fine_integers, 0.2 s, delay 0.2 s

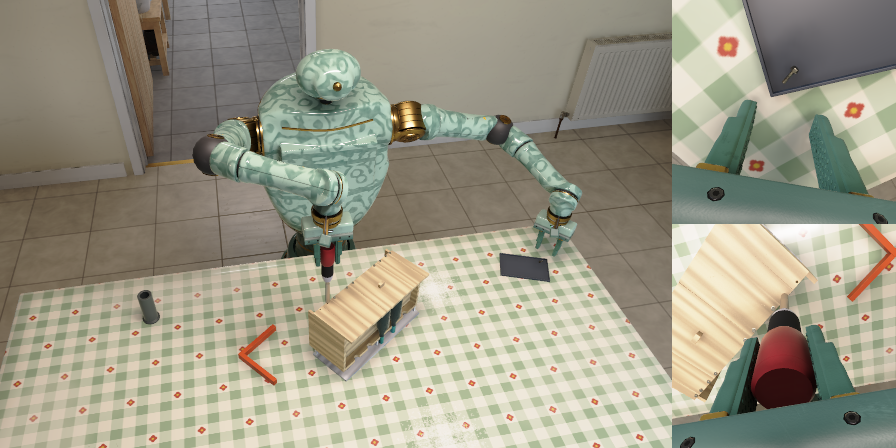R 532 -73 336, 3 0 -100, 1 -100 0, 36. L 317 665 41, 1 -1 -100, -74 -68 0, 44. Base. Camera 1487 -243 1318, -73 14 -67, 18 98 1
53182,-7328,33615,-31390,-143,-485,3561,31693,66480,4102,28703,-12596,167,4370,0,0,0

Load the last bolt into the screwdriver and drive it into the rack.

53386,-7387,33579,-31401,-143,-399,0,31654,66477,4112,28704,-12597,168,4370,1,-15,-3
